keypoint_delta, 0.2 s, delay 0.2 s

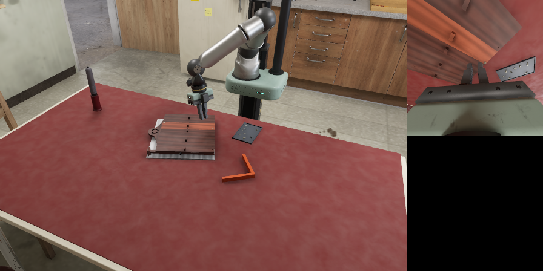R 1 761 1212, 14 97 -20, 80 0 60, 12. Base. Camera 1616, 0 58 81, 100 0 0

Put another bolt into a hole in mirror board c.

R565519514526475445536475446 B500500500
